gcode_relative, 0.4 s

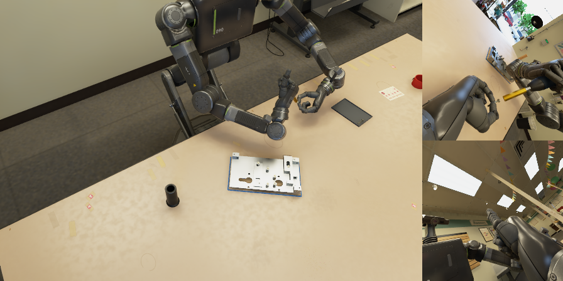R 369 37 255, -92 21 33, 38 68 63, 0, tips 67 94 79, 21 34 70, 5 29 65, -11 25 61, -27 39 74. L 415 129 77, -48 -87 -10, -84 42 34, 0, tips 18 -38 106, 19 -52 108, 7 -44 69, -10 -41 61, -22 -40 56. Base. Camera 1072 -720 1057, -54 35 -77, 54 84 0

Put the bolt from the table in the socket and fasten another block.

T2 G91 G1 X1.5 Y-3.5 Z6.6 A-0.6 B-0.8 C0.5 S0.4
